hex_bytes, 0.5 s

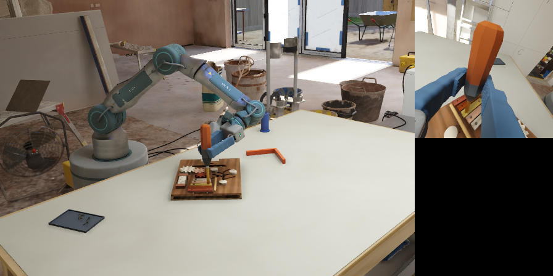R -43 554 1434, -76 33 -57, -60 0 80, 33. Base. Camera 713, -2 34 94, 100 5 0

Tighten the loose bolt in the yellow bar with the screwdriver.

7F57F8800800800800C85800800800
